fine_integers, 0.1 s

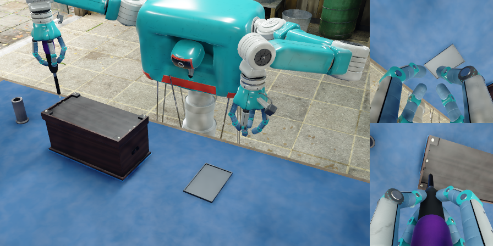R 457 -304 308, 2 5 -100, 56 83 6, 22, tips 0 -18 122, 18 0 122, 0 18 122, -17 0 122. L 460 330 253, 0 0 -100, 100 5 0, 24, tips 0 19 123, 19 0 123, 0 -19 123, -19 0 123. Base. Camera 1286 547 837, -75 -36 -56, -43 90 0
45734,-30439,30764,9213,29954,903,2232,0,-1789,12182,1758,0,12225,0,1783,12246,-1732,0,12217,45989,32966,25277,21605,22784,-75,2398,0,1876,12305,1886,0,12295,0,-1862,12320,-1859,0,12313,0,0,0

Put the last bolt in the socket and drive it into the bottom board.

45719,-31415,29471,9481,29901,318,748,-100,508,10681,-1333,-300,10028,-500,-1534,9927,1767,-300,9515,45966,32926,25290,21588,22794,-86,2418,0,1837,12349,1896,0,12292,0,-1853,12322,-1891,0,12310,7,2,0
